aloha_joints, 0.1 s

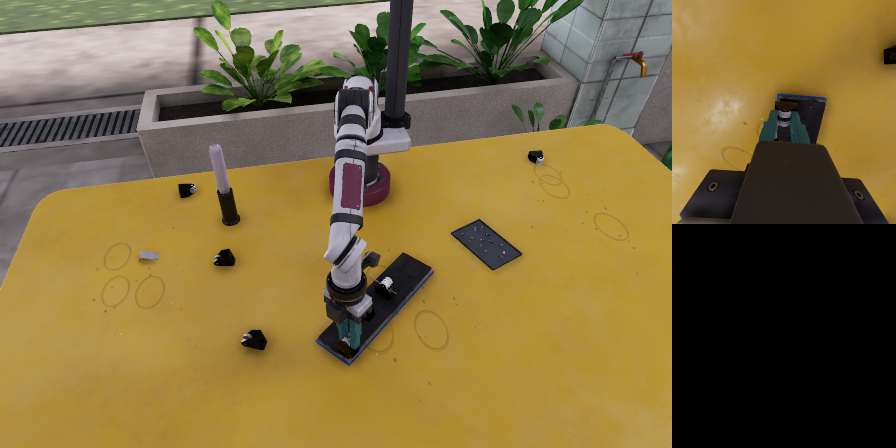R joints 15 61 57 -19 73 15, 524 -134 60, 1 2 -100, -77 -63 -2, 18. Camera 1053 -237 860, -73 11 -68, 18 98 -2
[0.260, 1.072, 0.987, -0.333, 1.268, 0.258, 0.22]

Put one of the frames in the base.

[0.261, 1.072, 0.996, -0.331, 1.260, 0.258, 0.00]
